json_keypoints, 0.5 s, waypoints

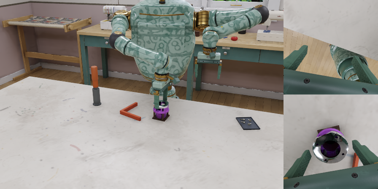R 527 46 85, 0 -1 -100, 96 -28 0, 96. L 354 270 173, 0 0 -100, -9 -100 0, 103. Base. Camera 1846 183 705, -90 -16 -40, -17 99 -1
{"right": {"points": [527.0, 47.2, 205.5, 471.5, 62.6, 85.2, 583.0, 29.5, 85.7]}, "left": {"points": [354.2, 269.7, 292.7, 348.5, 208.1, 172.8, 359.4, 330.9, 172.6]}, "base": [0.0, 0.0, 0.000]}

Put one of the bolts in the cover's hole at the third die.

{"right": {"points": [527.3, 47.0, 214.8, 471.7, 62.4, 94.6, 583.1, 29.2, 95.0]}, "left": {"points": [354.2, 269.4, 292.8, 348.4, 207.9, 172.8, 359.3, 330.7, 172.7]}, "base": [-0.2, 0.0, 0.000]}
